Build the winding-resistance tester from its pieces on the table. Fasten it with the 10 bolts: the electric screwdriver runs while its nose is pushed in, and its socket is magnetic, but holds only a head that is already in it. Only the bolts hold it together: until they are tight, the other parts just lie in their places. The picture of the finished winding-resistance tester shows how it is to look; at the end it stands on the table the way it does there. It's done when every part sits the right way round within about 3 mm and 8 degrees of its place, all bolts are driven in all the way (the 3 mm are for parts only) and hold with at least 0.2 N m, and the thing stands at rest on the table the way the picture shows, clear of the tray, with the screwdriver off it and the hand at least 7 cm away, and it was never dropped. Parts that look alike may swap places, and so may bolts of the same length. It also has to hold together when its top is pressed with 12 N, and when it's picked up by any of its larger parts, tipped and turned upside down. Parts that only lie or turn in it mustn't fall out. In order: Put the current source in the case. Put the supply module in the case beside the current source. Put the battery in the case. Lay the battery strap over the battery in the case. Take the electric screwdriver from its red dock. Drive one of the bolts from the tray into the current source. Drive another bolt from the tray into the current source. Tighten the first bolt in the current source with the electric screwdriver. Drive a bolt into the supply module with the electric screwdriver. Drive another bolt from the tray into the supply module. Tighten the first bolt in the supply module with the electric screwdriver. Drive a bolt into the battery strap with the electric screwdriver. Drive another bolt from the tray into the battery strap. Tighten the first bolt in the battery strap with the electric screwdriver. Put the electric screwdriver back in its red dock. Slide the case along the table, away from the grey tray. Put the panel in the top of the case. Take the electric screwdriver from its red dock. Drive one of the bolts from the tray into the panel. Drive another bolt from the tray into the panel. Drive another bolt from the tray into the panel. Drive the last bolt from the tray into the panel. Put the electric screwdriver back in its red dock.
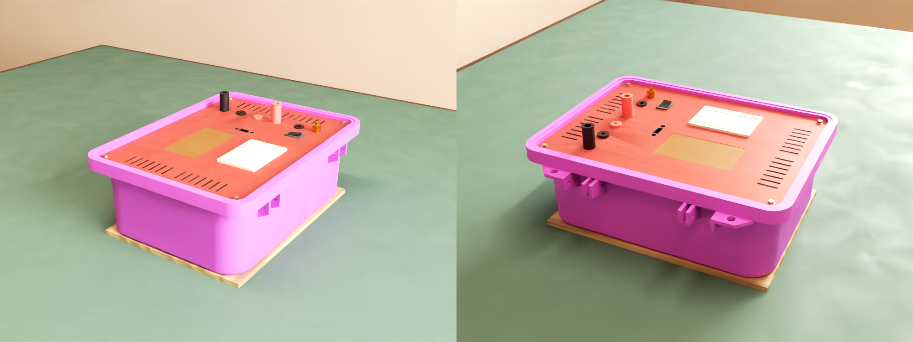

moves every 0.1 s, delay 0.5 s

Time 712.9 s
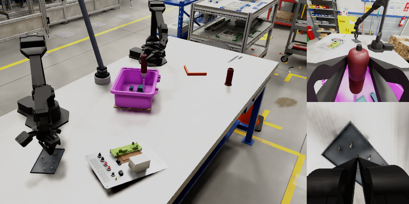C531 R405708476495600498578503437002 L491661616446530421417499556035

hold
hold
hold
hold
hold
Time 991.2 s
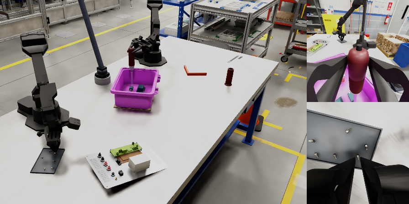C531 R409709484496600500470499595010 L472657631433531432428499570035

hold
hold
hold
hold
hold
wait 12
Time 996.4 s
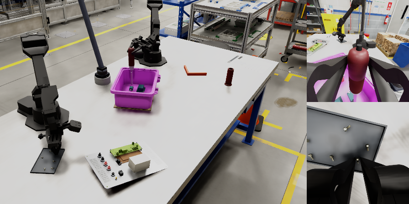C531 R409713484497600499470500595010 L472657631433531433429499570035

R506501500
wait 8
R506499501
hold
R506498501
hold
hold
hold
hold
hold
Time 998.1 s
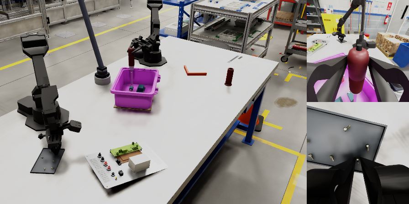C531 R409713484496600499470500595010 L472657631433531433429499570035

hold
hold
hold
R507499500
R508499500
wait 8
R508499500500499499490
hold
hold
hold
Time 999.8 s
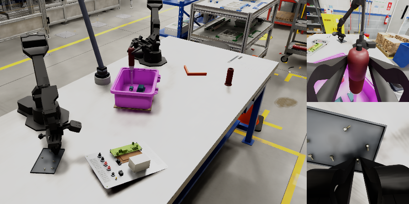C531 R409713484496600499470500595010 L472657631433531433429499570035

hold
hold
hold
hold
hold
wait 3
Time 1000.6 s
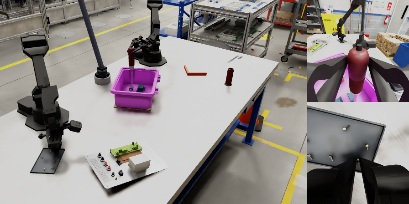C531 R409713484496600499470499595006 L472657631433531433429499570035

R507499498499499499514
R506499498499499499509
R504498498499500499500
R502496500
R503494499498500499500
R503492497
R504489495497500498500
R505486495
R505484494
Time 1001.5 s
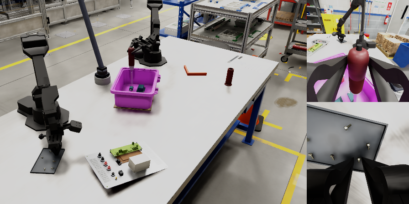C531 R410713484496600499470500595016 L472657631433531433429499570035

R505483494
R505484494
R505486494
hold
hold
hold
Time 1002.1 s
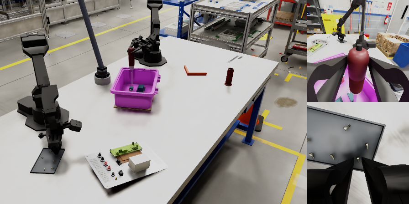C531 R410712484496600499470500596015 L472657631433531433429499570035

hold
hold
hold
hold
hold
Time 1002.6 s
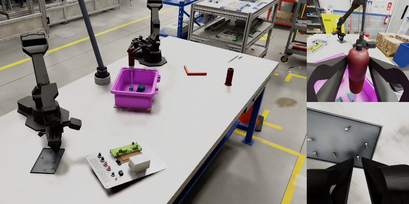C531 R410710484496600499471500596015 L472657631433531432429499570035

hold
hold
hold
hold
hold
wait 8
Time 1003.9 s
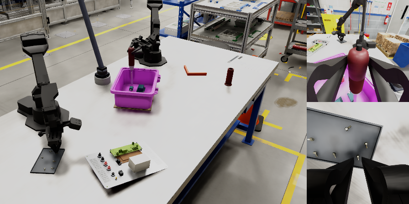C531 R410710484496600499470500596015 L472657631433531432429499570035

hold
hold
hold
hold
hold
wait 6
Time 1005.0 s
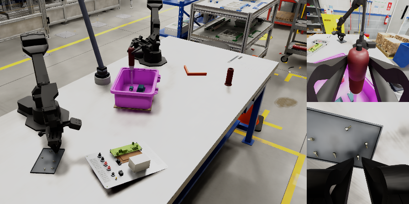C531 R410710484496600499470500596015 L472657631433531432429499570035

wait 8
R505493495498499498495
R507495497499496498500
R508496498499495499500
R508497497
R507497497499497499500
R506496496
hold
hold
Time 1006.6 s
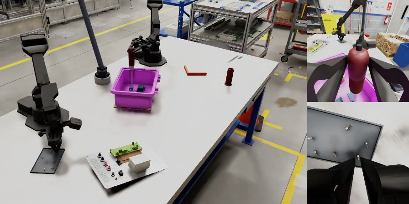C531 R410710484497600499469500595010 L472656631433531432429499570035

hold
hold
hold
hold
hold
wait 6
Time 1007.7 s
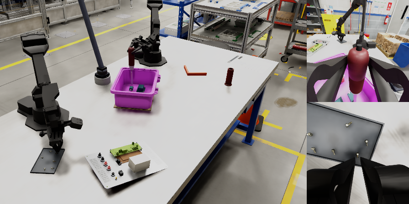C531 R411710485497600500467499594010 L472656631433531432429499570035

hold
hold
hold
hold
hold
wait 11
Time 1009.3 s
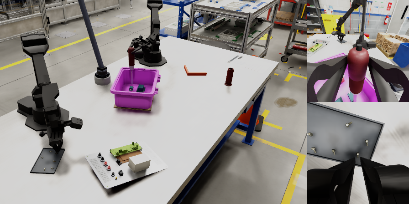C531 R411710485497600500467499594010 L472656631433531432429499570035

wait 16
R503500496
R501504497 L500483499
R499508498
R497511500
R496510501
hold
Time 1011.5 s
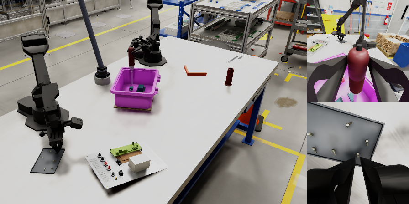C531 R411710485497600500467499594010 L472656631433531432429499570035

hold
hold
hold
hold
hold
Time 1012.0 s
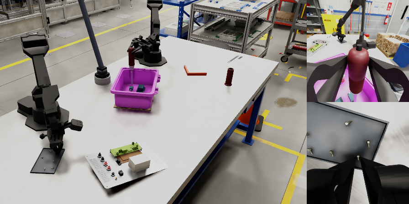C531 R411713485497600499466500594010 L472656631433531432429499570035

hold
R498502499
R498500498
hold
hold
R499499498
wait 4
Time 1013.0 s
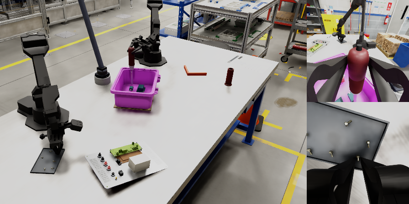C531 R411713485497600499466500594010 L472656631433531432429499570035

hold
hold
R499499497
R499498496
R499498495
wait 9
R499499494
hold
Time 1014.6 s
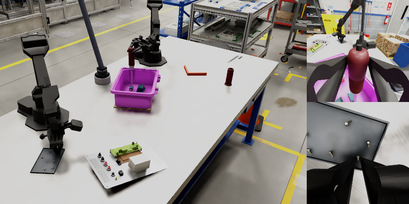C531 R411713485497600499466500594010 L472656631433531432429499570035

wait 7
R499499494499501499489
hold
hold
hold
hold
hold
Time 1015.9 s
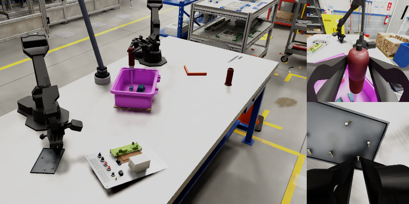C531 R411713485497600499466500594010 L472656631433531432429499570035

hold
hold
hold
hold
hold
hold
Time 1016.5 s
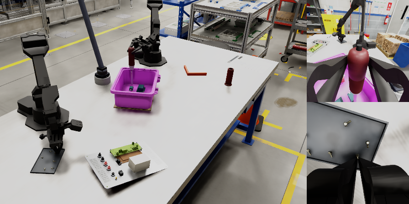C531 R411713485497600500466499594002 L472656631433531432429499570035

hold
hold
hold
hold
hold
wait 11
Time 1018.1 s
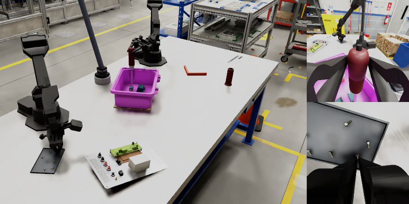C531 R411713485497600500466499594002 L472656631433531432429499570035

hold
hold
hold
hold
hold
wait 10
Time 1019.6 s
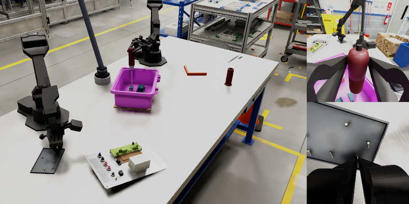C531 R411713484497600500466499594002 L472656631433531432429499570035

hold
hold
hold
hold
hold
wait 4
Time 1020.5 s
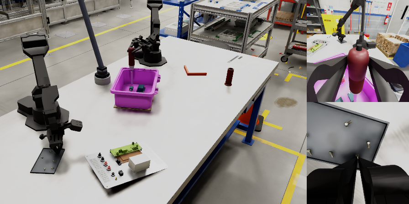C531 R411713484497600500466499594002 L472656631433531432429499570035

hold
hold
hold
hold
hold
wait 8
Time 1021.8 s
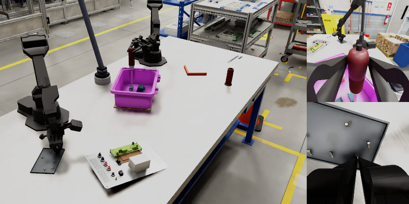C531 R411713484498600500466499594002 L472656631433531432429499570035

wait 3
L499485499
L499488499
L498492499
L498496500
L497499501
L497498500
L497495500
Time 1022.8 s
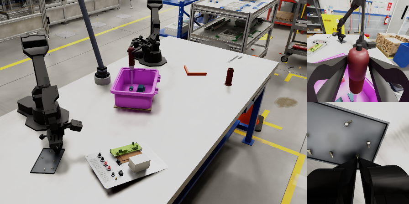C531 R411713484498600500466499594002 L472656631433531432429499570035

hold
hold
hold
hold
hold
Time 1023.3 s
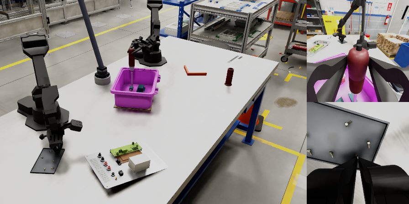C531 R411713484498600500466499594002 L472658631433530432428500570035

hold
hold
L497493499
hold
hold
L497492500
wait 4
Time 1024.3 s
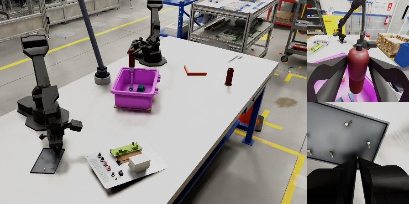C531 R411713484498600500466499594002 L472659631433530432428500570035

hold
hold
L496489500
L496487500
hold
L496486500
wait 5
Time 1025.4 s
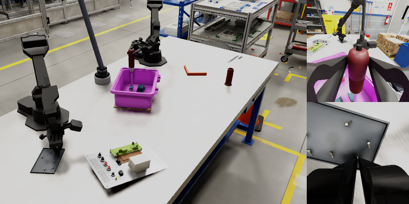C531 R411713484498600500466499594002 L472659631433530432428499570035

hold
hold
L499487500
L501488500
hold
L502488499
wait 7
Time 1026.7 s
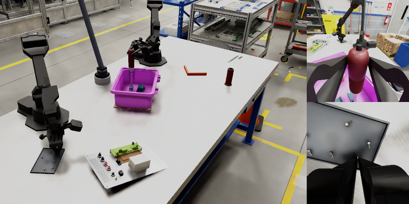C531 R411713484498600500466499594002 L472659631433530432429499570035

L502489499
L502490499
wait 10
L501490498
hold
L500490498
hold
hold
L500490498
hold
hold
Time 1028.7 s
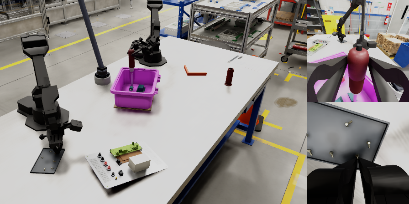C531 R411713484498600500466500594002 L472659631433530432429500570035

L499489498
L498489497
L497488497
L497489497
hold
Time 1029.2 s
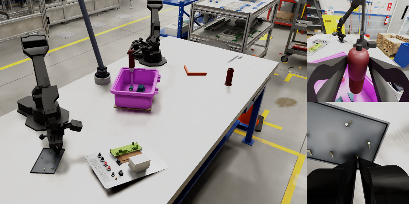C531 R411713484498600500466500594002 L472660631433530432429500570035

L497488498
hold
hold
hold
hold
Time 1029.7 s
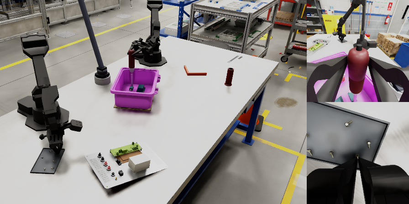C531 R411713484498600500466500594002 L472660631433530432428499570035

hold
hold
hold
hold
L498487500
L498487501
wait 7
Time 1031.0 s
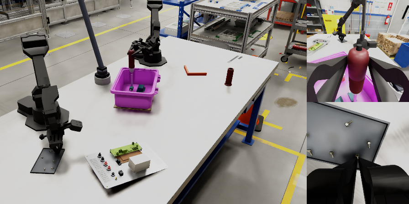C531 R411713484498600500466500594002 L472660631433530432428499570035

hold
L499487499
L501488497
L501489497
hold
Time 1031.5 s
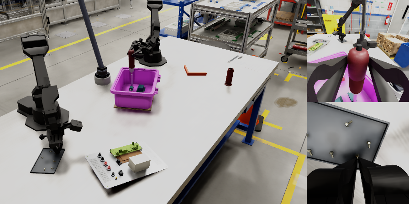C531 R411713484498600500466500594002 L472660631433530432428499570035

hold
hold
hold
hold
hold
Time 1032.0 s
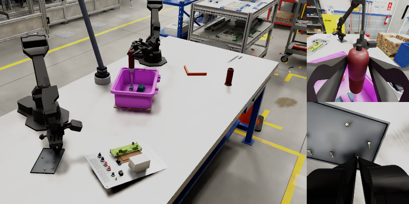C531 R411713484498600500466500594002 L472661631433530432429499570035

hold
hold
hold
hold
hold
hold
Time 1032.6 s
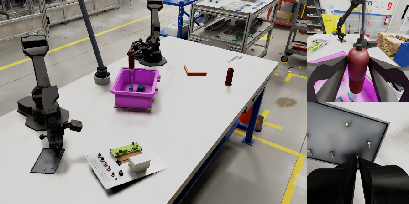C531 R411713484498600500466500594002 L472661631433530432429499570035

hold
hold
hold
hold
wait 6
L501487497
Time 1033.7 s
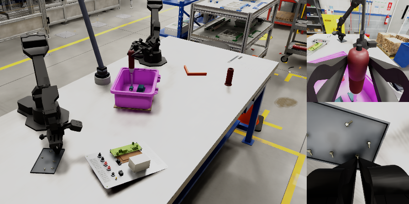C531 R411713484498600500466500594002 L472661631433530432429499570035

L501488498
L502489499
L502489500
L503490501
L503491502
L503491503
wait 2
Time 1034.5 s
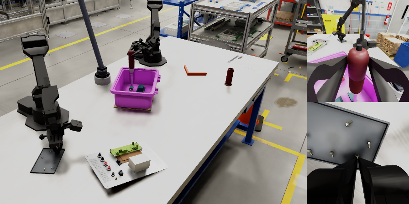C531 R411713484498600500466500594002 L472661631433530432429499570035

hold
L503491501
hold
hold
hold
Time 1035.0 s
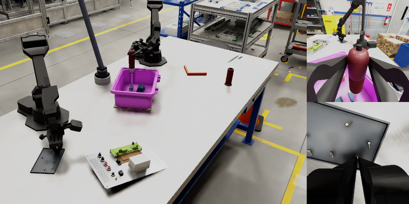C531 R411713484498600500466500594002 L472661631433529432429499570035

hold
hold
hold
hold
hold
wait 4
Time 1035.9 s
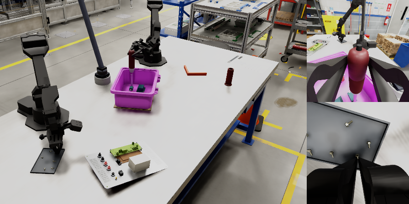C531 R411713484498600500466500594002 L472661631433529432429499570035

hold
hold
hold
hold
hold
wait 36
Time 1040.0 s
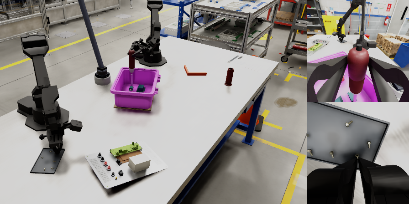C531 R411713484498600500466500594002 L472661631433529432429499570035

hold
hold
hold
hold
hold
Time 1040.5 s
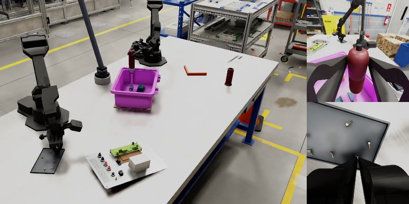C531 R411713484498600500466500594002 L472661631433529432429499570035

hold
hold
hold
hold
hold
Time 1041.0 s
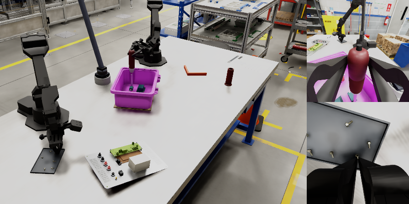C531 R411713484498600500466500594002 L472661631433529432429499570035

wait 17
L503492501
L503493501
hold
L503494502
L502495502
hold
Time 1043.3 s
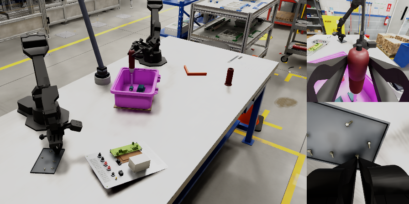C531 R411713484498600500466500594002 L472661631433529432429499570035

L502496502
L503496502
L503497503
hold
L503498502
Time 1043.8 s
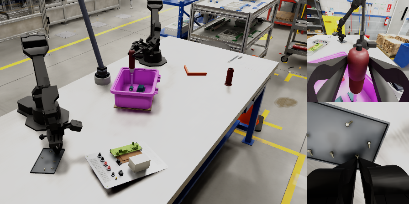C531 R411713484498600500466500594002 L473661632433529432429499570035

hold
hold
hold
hold
hold
hold
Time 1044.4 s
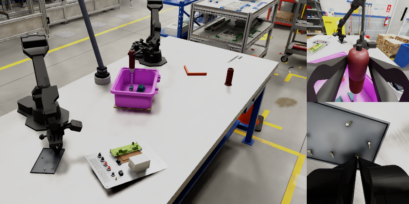C531 R411713484498600500466500594002 L473661632432528432429499570035

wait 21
L502499502
hold
L502500502
L501500502
L501501502
hold
L500501502
hold
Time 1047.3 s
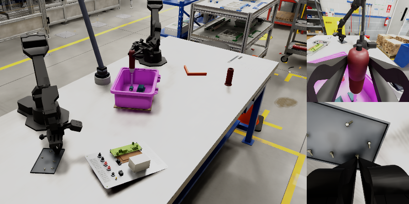C531 R411713484498600500466500594002 L473661632433528432429499570035

hold
L500500502
hold
hold
hold
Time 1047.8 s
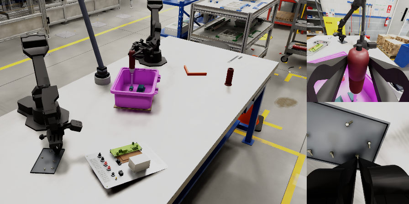C531 R411713484498600500466500594002 L473661632433527431428499570035

hold
hold
hold
hold
hold
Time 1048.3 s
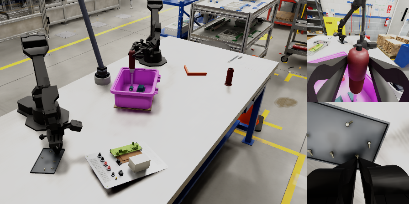C531 R411713484498600500466500594002 L473662632433527431428499570035

hold
hold
hold
hold
hold
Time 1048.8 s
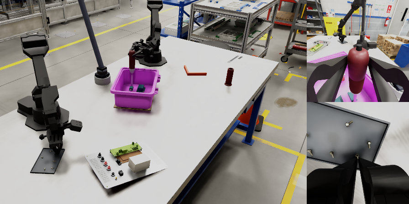C531 R411713484498600500466500594002 L473662632433527431428500570035

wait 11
L500501502
L501503502
L501504502
L501505502
L502506502
L502506502
L502506502
hold
